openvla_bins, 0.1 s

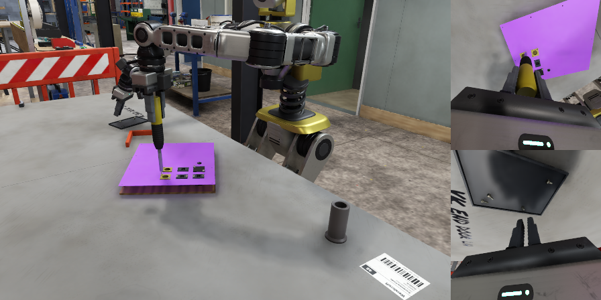R -474 -165 1508, -40 81 43, -20 38 -90, 9. L -185 -92 919, 0 92 39, 45 -35 82, 30. Base. Camera 485, 0 -92 -39

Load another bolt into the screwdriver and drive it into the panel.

128 128 128 128 128 128 44 128 129 128 128 128 128 47 128 128 128
